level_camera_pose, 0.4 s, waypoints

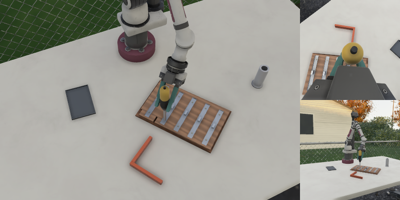R 46 926 602, -27 83 -49, -87 1 49, 33. Camera 1071, 0 83 56, 100 0 0
R512731401473583451413501549033

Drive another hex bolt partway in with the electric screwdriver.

R513731403470579447413500549000
